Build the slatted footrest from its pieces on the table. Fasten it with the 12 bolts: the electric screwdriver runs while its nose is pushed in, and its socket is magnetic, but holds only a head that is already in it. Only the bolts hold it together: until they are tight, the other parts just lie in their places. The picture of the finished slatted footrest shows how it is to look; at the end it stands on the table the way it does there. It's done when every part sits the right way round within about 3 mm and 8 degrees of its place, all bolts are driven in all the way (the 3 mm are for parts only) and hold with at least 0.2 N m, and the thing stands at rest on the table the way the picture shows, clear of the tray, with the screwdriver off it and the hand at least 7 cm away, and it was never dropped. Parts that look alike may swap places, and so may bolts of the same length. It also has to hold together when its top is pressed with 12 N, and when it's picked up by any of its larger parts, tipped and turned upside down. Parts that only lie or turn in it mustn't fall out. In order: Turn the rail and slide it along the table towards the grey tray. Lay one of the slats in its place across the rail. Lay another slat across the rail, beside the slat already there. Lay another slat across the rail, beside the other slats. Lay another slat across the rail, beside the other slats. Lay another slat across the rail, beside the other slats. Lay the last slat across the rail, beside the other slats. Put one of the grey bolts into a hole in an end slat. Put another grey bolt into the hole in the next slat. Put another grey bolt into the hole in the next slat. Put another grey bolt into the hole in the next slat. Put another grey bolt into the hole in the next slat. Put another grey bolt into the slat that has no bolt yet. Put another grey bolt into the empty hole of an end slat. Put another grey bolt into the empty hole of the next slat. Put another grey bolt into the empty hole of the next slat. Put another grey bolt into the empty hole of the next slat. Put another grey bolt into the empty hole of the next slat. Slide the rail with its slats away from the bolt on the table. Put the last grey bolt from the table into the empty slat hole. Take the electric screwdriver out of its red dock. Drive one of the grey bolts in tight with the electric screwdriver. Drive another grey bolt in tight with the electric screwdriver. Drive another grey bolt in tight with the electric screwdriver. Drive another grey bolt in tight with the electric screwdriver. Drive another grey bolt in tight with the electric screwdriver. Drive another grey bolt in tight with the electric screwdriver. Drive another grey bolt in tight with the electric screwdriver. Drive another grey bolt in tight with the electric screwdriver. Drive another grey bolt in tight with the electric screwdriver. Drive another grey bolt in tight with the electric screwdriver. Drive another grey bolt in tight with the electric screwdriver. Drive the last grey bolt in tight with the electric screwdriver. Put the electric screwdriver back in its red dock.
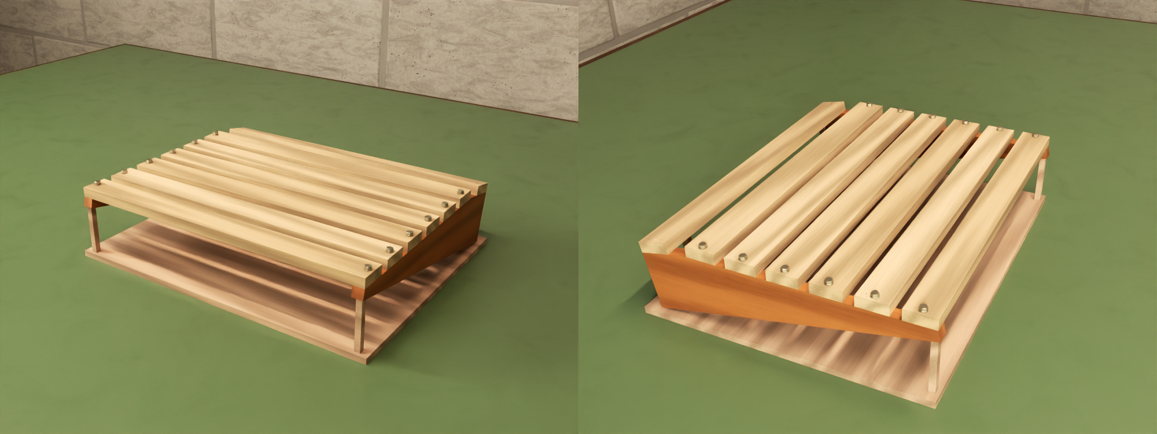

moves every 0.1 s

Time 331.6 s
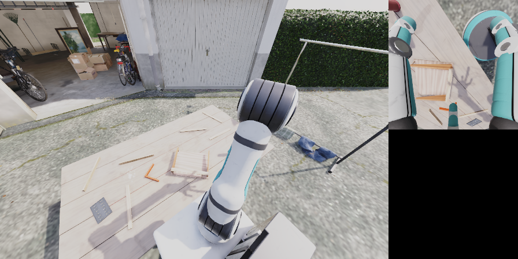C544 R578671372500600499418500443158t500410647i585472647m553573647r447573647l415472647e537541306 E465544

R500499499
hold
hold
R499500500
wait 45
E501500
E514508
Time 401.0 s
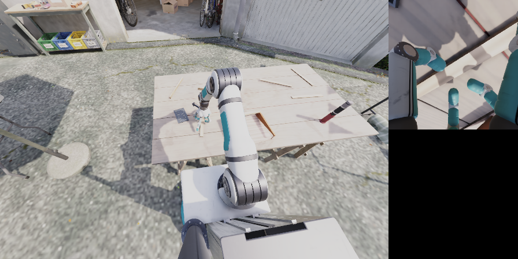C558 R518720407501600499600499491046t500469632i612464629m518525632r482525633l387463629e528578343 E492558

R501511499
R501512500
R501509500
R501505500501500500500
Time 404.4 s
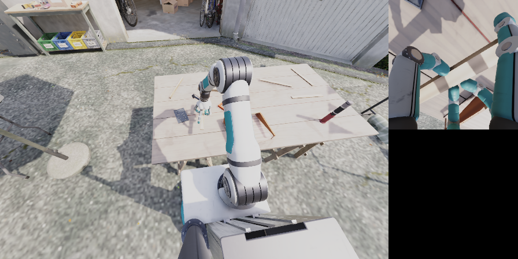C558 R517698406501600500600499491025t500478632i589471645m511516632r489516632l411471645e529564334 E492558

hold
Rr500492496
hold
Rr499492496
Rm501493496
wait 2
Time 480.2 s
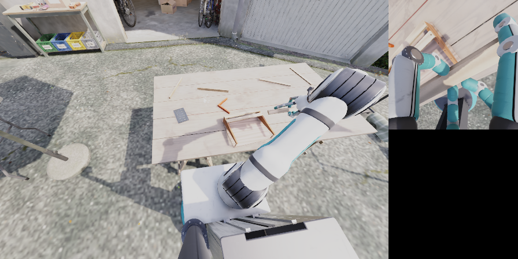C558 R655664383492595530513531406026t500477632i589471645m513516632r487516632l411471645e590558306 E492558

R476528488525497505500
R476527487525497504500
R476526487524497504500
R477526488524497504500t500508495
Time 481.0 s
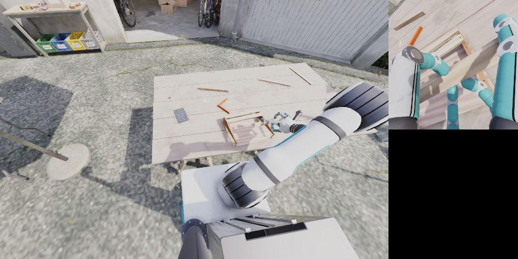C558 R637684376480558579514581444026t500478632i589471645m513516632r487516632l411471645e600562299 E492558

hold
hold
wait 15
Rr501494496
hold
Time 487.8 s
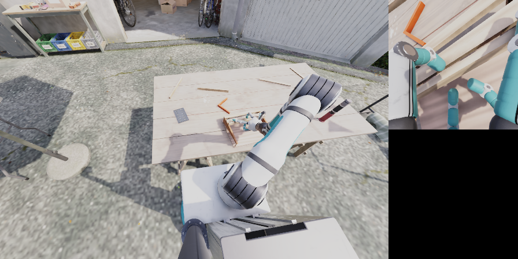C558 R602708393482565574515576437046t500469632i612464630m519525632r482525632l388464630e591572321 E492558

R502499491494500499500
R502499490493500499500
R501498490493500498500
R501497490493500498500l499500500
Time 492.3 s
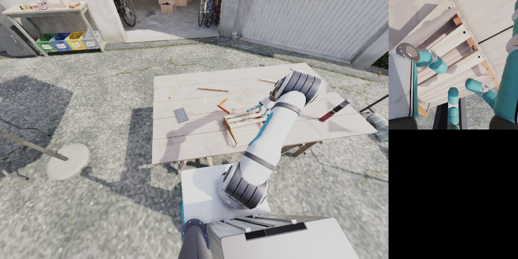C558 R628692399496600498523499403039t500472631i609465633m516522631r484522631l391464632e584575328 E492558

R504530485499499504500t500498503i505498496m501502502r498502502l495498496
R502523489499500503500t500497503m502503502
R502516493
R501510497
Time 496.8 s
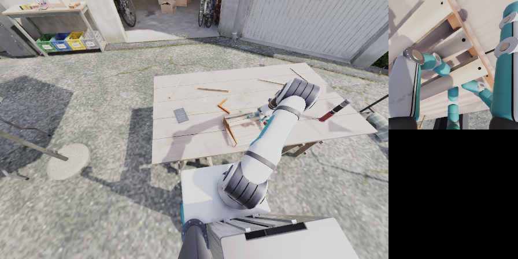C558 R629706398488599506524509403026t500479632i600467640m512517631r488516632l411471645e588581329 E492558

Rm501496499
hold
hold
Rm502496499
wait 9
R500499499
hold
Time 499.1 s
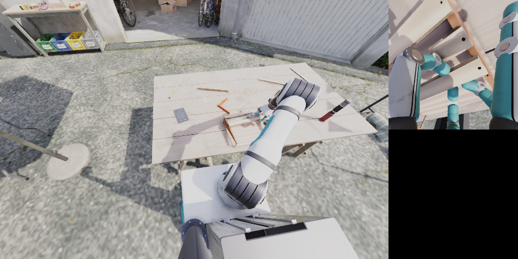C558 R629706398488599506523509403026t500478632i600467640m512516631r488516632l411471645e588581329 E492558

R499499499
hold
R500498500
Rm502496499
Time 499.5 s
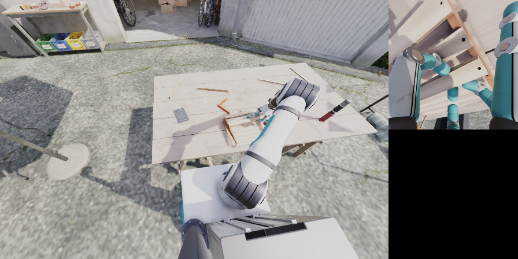C558 R629706398488599506523508403026t500478632i600467640m513517632r487516632l411471645e588581329 E492558

R499499499500501500500
R498499498
R499498499
R500498499
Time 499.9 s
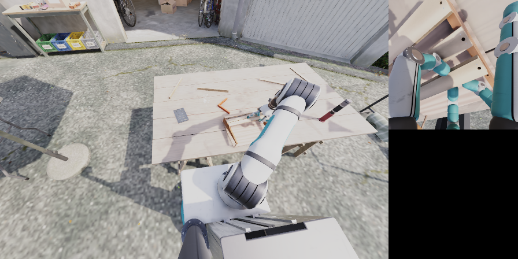C558 R629706398488599506522508403026t500478632i600467640m513516632r487516632l411471645e588581329 E492558

R500499499r499495498
hold
hold
hold
hold
hold
hold
Rm501497499
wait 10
Rm500496498
hold
R500499499
R501499500
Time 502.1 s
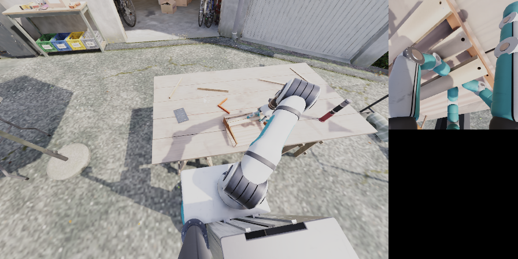C558 R629706398488599506523508403026t500478632i600467640m513516632r487516632l411471645e588581329 E492558

R499499499
R498499498
R499499499
R501499500
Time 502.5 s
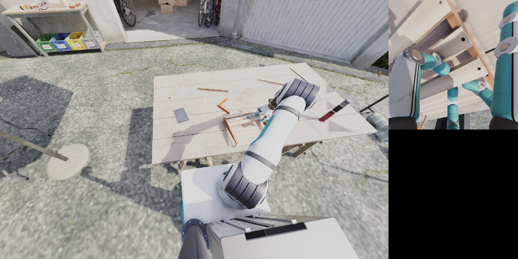C558 R629706398488599506523508403026t500478632i600467640m513516632r487516632l410471645e588581329 E492558

R499499500m501497499
R498499499
R499499499
R501499499
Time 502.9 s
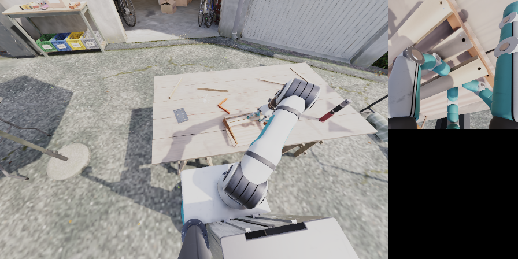C558 R628706398488599506523508403026t500478632i600467640m513517632r487516632l410471645e588582329 E492558

R500499499500499500500
R498499499
R499498499
R501498499
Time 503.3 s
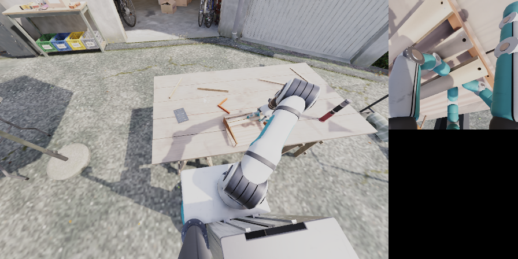C558 R628706398487599506523508403027t500478632i600467640m513517632r487516632l410471645e588582329 E492558

R499499499
R498499499
R499499499
R501499499
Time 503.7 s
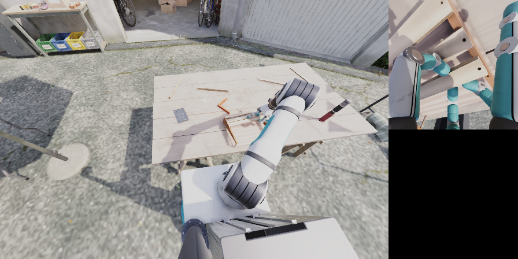C558 R628706398488599506523508403027t500478632i600467640m513517632r487516632l410471645e588582329 E492558

R500499498
R498498498
R499498499
R501498500500499500500
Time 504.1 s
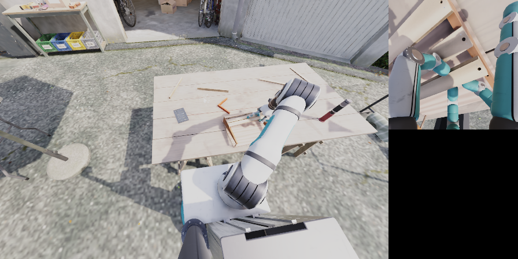C558 R628706398488599506524508403027t500478632i600467640m513517632r487516632l410471645e588581329 E492558

R500499499
Rr500495497
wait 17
Rr501495497
hold
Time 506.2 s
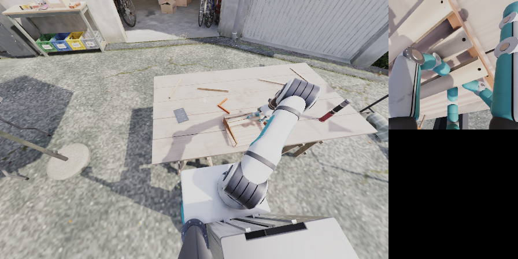C558 R629706398488599505524508403027t500478632i600467640m513517632r487516632l410471645e588582329 E492558

R499499500498501499500
R499499500497501499500
R499501500497501499500m500497499
R499502500497501499500t500505497r500496497
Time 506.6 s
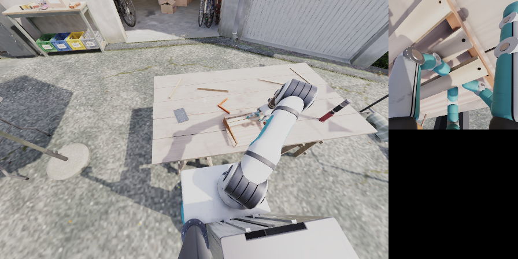C558 R629707398488599502523504403027t500478632i600467640m513517632r487516632l409471644e588583330 E492558

R499502500498500499500t500502499m500499500r500498499
Rt500499500m501500500r499500500l501500500
Rm501500500
Rt500499500m501501500r499501500
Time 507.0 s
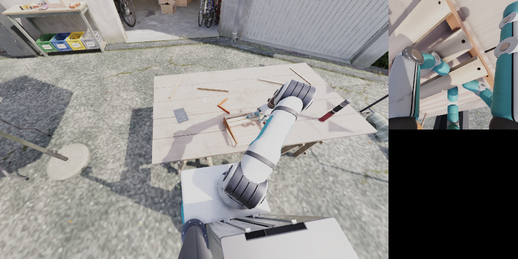C558 R629707398488599501523503403029t500477632i600467640m513518632r487517633l408471644e588584331 E492558

Rt500499500m501501500
Rt500498500m502501500r499501500
Rl502500501
Rt500497500r499501499l502500502
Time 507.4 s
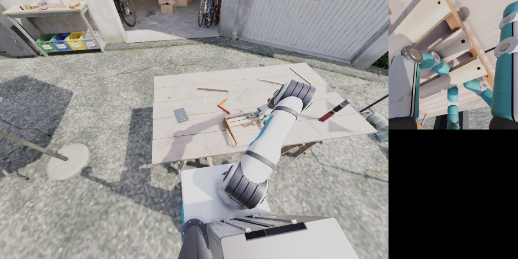C558 R629707398488599501523503403031t500477632i600467640m515519632r486518633l408471643e588584331 E492558

R498499499t500497501
R498497499l503500502
R498498501t500499501m499500500l504500502
R498498503t500501500r500500501l503500501
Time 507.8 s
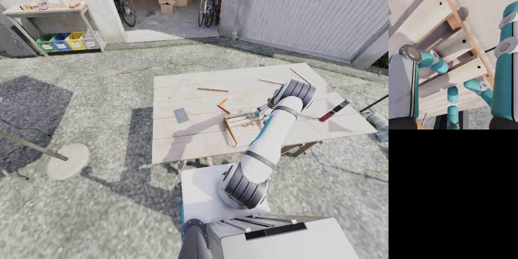C558 R628706398489599500523503403034t500474633i600467640m515519632r485519632l409471645e588584331 E492558

R498499503
Ri501500499l500499500
R500499496m500498499l498500499
R501498492
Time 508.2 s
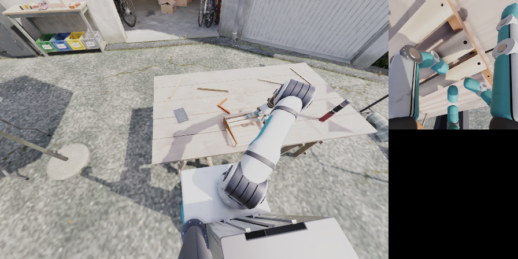C558 R628706398489599500523503403033t500475632i598468641m515519632r485519633l409471645e587584331 E492558

R502498493l499500499
Ri503499498m501500500r499501500
R499498500t500498500m501502500r499502500
R499496502t500499500m500501500r499501500
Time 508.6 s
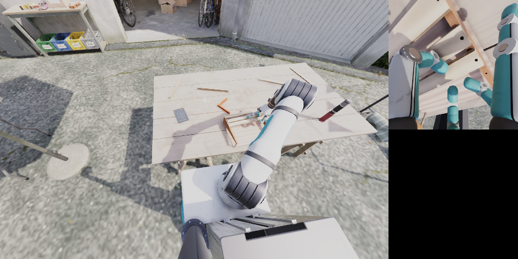C558 R629706397489599500523503403035t500474632i599468640m515520632r485520633l409471644e588583330 E492558

R499493502t500496500i506498496m502504500r498503500l494498497
R498490500t500495500i509497493m503505500r497504500l486495492
R495483496500496499500r498504500l485495490
R491476492500490498500i508497493l488496491
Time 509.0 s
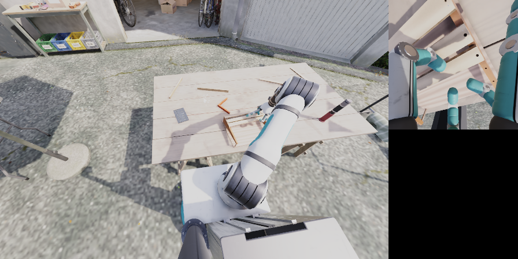C558 R628701397490600500527503404044t500469632i607465634m518524632r482524633l396466636e586580329 E492558

R486470487501482497500l491497493
R480466482501475496500i504499496m500501501l493498494
R476465479501471495500
R475467479501470495500i503499497l498499498
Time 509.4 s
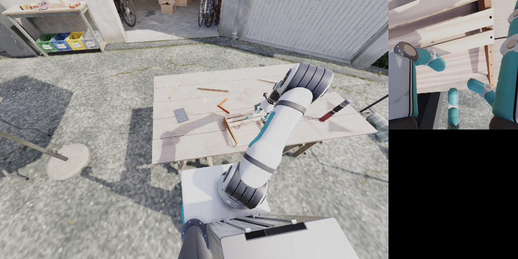C558 R619687390497600500560502420046t500469632i609464632m518525633r482524633l388464630e579564323 E492558

R480475482500476496500
R486483487500484497500
R493491493500491499500
R497496497
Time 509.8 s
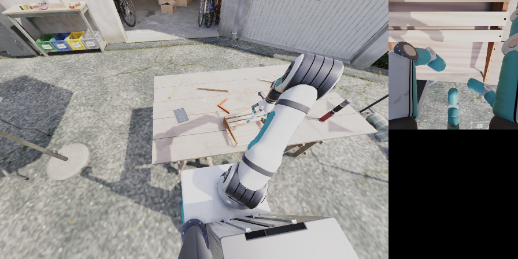C558 R615681386500600500576500435046t500469632i611464631m518525633r482524633l387463629e573555318 E492558

hold
hold
hold
hold
hold
hold
R500499499
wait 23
R500499500
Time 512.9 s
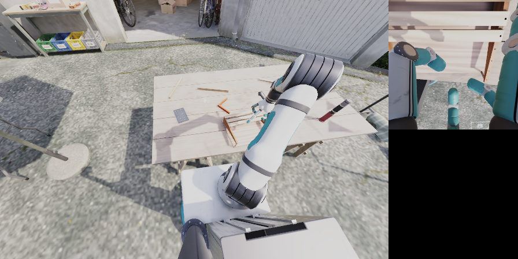C558 R614681386500600500576500435046t500469632i611464631m518525633r482524633l387463629e573555318 E492558

R499501506
R498502513
R498503520
R499504523
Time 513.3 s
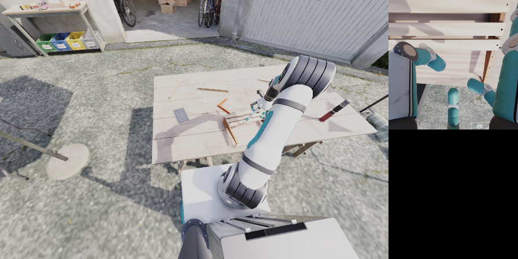C558 R614682392500600499576500435046t500469632i611464631m518525633r482524633l387463629e573558321 E492558

R499504521
R499503515
R499501508
R500499502
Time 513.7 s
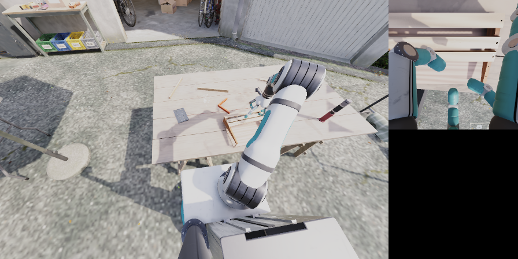C558 R614684398500600499576500435046t500469632i611464631m518525633r482524633l387463629e574562325 E492558

hold
hold
hold
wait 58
B501496500
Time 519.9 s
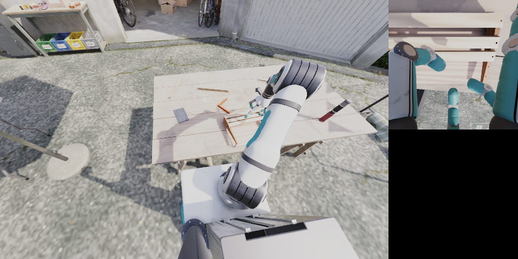C558 R614684398500600500576500435046t500469632i611464631m518525633r482524633l387463629e574562325 E492558

B501488500
B502478500
B503469500
B505461500
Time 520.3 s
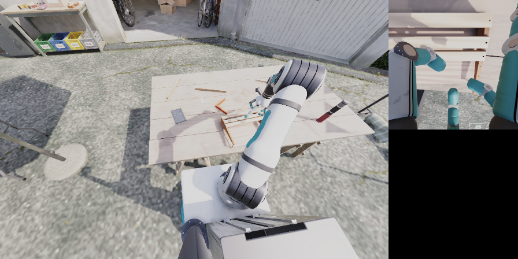C558 R615683398500600500576500435046t500469632i611464631m518525633r482524633l387463629e575562325 E492558

B506454500
B506448500
B506442499
B507437499
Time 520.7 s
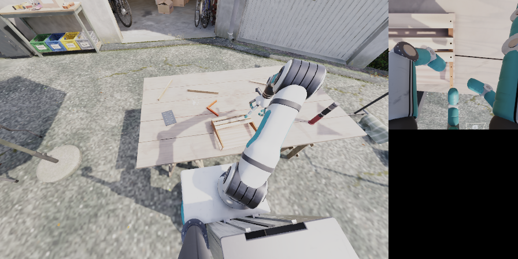C558 R614684398500600500576500435046t500469632i611464631m518525633r482524633l387463629e574562325 E492558

B508433500
B508431500
B508429500
B508429500
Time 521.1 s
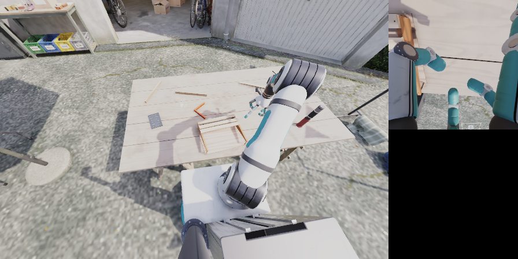C558 R614684398500600500576500435046t500469632i611464631m518525633r482524633l387463629e574562325 E492558

B509430500
B508432499
B508435499
B507440500
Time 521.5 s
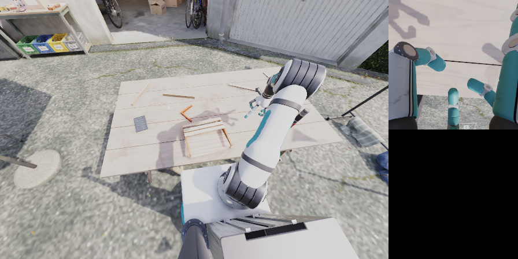C558 R614684398500600500576500435046t500469632i611464631m518525633r482524633l387463629e573562325 E492558

B506445500
B505451500
B505458500
B504466500
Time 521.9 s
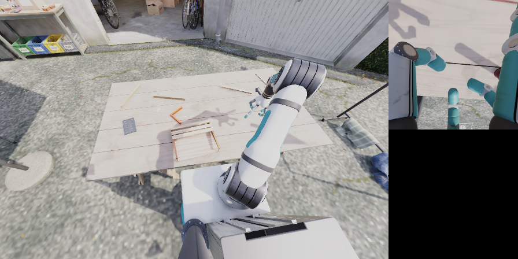C558 R614684398500600500576500435046t500469632i611464631m518525633r482524633l387463629e575562325 E492558

B503474499
B502483500
hold
B503499500
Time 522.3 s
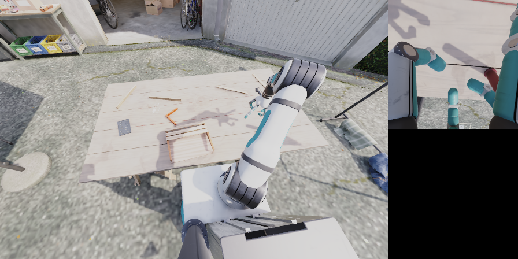C558 R613684398500600500576500435046t500469632i611464631m518525633r482524633l387463629e572562325 E492558

B510500499
B518500500
B526500500
B534500500
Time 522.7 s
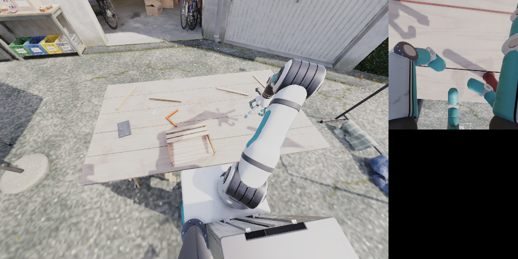C558 R614684398500600500576500435046t500469632i611464631m518525633r482524633l387463629e574562326 E492558

B540500500
B544500500
B548500500
B551500500
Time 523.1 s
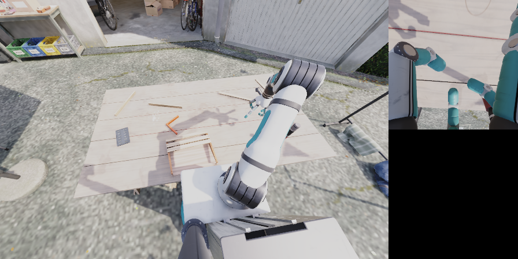C558 R614684398500600500576500435046t500469632i611464631m518525633r482524633l387463629e574562325 E492558

B552500500
B551500500
B549500500
B546500500
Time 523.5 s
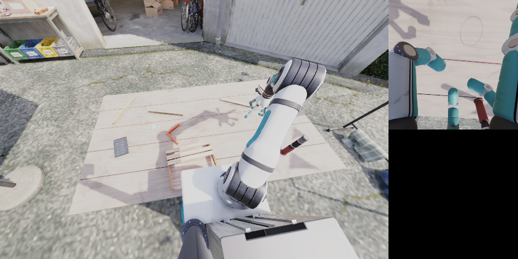C558 R614684398500600500576500435046t500469632i611464631m518525633r482524633l387463629e573562327 E492558

B541500500
B535500500
B529500500
B522500500
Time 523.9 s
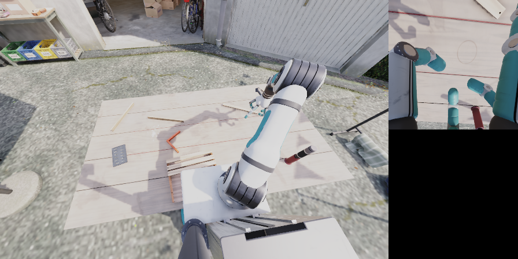C558 R614684397500600500576500435046t500469632i611464631m518525633r482524633l387463629e574562324 E492558

B513500500
hold
hold
hold
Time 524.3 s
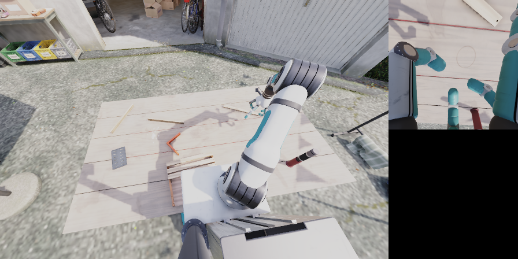C558 R614684397500600500576500435046t500469632i611464631m518525633r482524633l387463629e574562324 E492558

hold
hold
hold
hold
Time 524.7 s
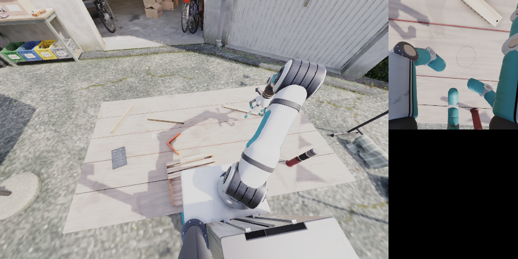C558 R614684398500600500576500435046t500469632i611464631m518525633r482524633l387463629e574562325 E492558

hold
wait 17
R498500501500497500500
R496501503501492501500
R493503508502484503500
